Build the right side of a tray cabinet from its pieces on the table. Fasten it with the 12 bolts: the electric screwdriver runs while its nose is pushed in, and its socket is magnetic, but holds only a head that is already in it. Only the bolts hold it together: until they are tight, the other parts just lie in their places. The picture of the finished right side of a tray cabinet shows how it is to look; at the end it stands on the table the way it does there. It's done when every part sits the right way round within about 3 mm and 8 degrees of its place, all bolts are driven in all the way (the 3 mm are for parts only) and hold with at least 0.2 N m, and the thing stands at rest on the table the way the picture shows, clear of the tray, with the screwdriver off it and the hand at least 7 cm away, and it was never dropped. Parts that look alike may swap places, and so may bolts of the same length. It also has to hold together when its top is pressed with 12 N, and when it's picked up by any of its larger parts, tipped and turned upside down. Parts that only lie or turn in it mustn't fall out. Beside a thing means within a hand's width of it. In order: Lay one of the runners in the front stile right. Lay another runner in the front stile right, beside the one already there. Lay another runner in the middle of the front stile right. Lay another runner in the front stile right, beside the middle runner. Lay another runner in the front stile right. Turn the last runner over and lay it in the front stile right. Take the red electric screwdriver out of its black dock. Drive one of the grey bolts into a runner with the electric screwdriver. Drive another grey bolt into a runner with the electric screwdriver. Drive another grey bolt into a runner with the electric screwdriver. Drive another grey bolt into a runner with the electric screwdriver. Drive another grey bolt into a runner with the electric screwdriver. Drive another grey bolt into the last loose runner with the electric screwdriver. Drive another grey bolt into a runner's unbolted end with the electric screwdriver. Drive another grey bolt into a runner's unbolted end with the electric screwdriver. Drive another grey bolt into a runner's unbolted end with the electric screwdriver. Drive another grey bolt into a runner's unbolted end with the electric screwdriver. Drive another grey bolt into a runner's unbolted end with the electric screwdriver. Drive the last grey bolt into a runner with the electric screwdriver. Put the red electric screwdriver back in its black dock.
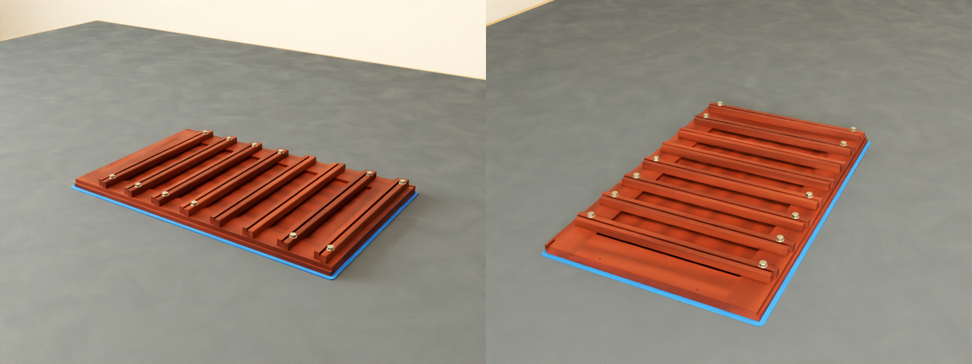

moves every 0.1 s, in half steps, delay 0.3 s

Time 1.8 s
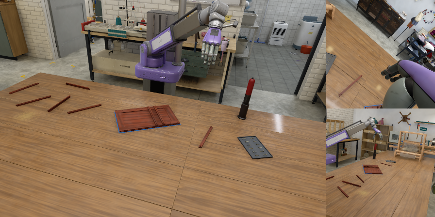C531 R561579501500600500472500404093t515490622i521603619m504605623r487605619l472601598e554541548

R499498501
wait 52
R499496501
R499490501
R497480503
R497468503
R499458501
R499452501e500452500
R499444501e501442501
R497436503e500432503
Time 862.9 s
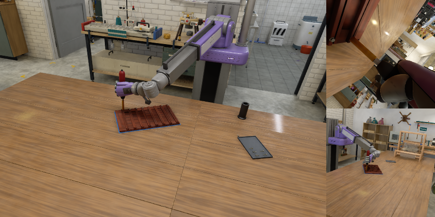C531 R447631526460511591411520459000t536564603i519532573m505529574r492526568l480528566e505610511

Rr500500498
hold
R500506503
hold
Ri501499496
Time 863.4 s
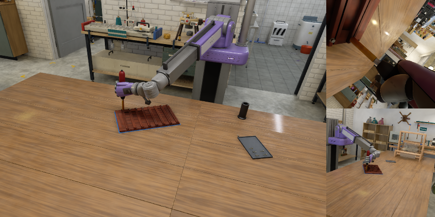C531 R447632526460511591411520459000t536564603i519531574m505529574r492526568l480528566e505610511

hold
Rr499501499
hold
R500506500
hold
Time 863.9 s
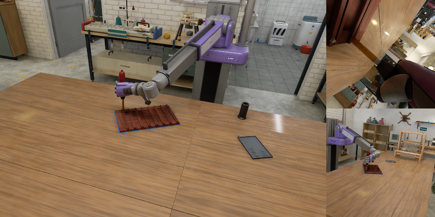C531 R447632526460512591411520459000t536564603i519531574m505529574r492526568l480528566e505610511

Ri502500496r500500498
hold
Rr501500498
hold
R501506501i501499496
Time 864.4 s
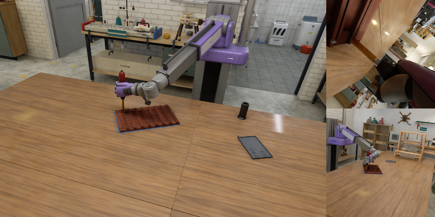C531 R447632526460512591411520459000t536564603i519531574m505529574r491526568l480528566e505610511

Rl502501486
Rr500499498
hold
hold
Ri500499496
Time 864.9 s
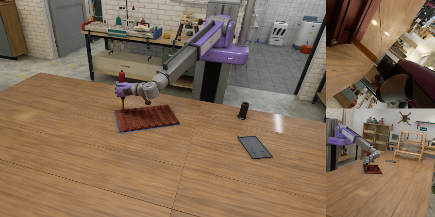C531 R447633526460512591411520459000t536564602i520532574m505529574r492527569l479528566e505610511

Rl502501486
hold
R500502500
R500496500l503501485
R497494500501500499500
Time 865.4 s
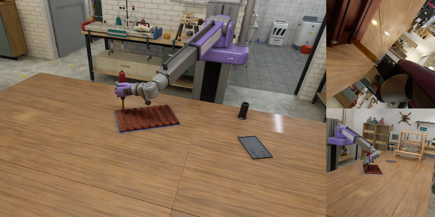C531 R447633526460512591411520459000t536564602i519532574m505529574r492526569l479528566e505610511

R491496503502500493500
R487500504499500487500
R484504504496500484500
R483504505495500483500
R483506505496500482500
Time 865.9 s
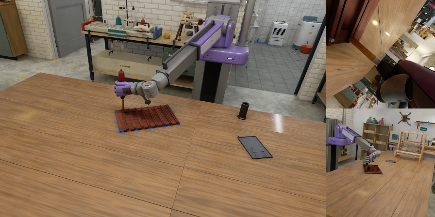C531 R447632526461512591411521459000t536564603i519532574m505529574r492526568l480528566e504609511

R483506505496500482500i501498496
R483506505495500480500r500500497
R483506505493500481500
R486508505495500480500i501499496
R486508505496500482500
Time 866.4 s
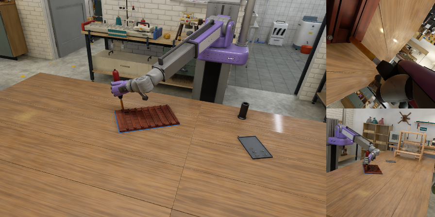C531 R443633527463521591415533458000t536564603i519532574m505529574r492526568l480528566e498604512

R484508504495500480500
R486506503495500483500
R490506504496500487500
R494502503497500491500
R494494500
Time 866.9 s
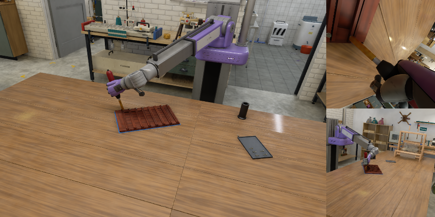C531 R439636528467531589422545456000t536564603i519531574m505529574r492526568l480528566e491599514

R496488499
R496482499
R497484500r500500498
hold
hold
